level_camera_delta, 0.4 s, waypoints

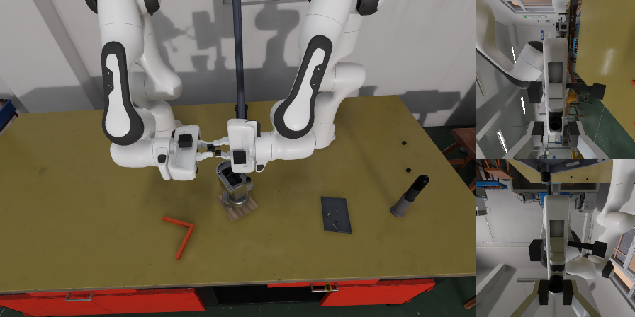R -112 551 537, 100 0 2, -2 0 100, 16. L -83 551 540, -100 0 -2, 0 100 0, 27. Camera 884, -3 74 67, 100 4 0

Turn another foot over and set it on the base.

R500500500500500500484 L497500499500500500473
